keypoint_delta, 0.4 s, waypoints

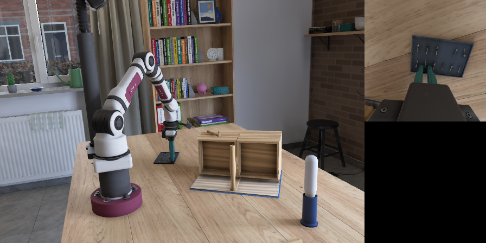R -75 507 1400, -2 100 0, 13 1 99, 10. Camera 523, -1 23 97, 100 6 0

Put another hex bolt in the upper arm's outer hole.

R499498501503500508500500488
